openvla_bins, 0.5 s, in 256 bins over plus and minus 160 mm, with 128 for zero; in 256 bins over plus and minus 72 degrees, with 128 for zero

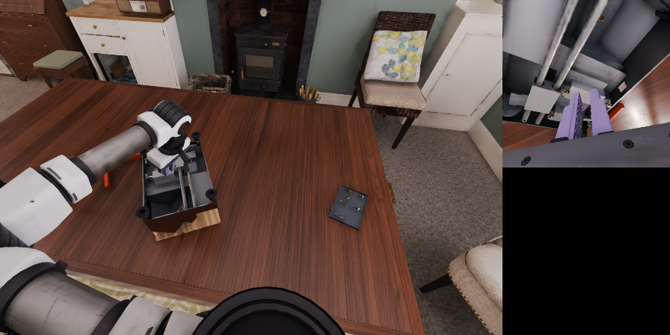R -248 5 692, -33 51 80, -50 63 -60, 12. Base. Head 11 48. Camera 675, 0 -67 -74

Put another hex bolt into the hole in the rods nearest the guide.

222 129 132 115 146 115 28 128 128 128 128 128
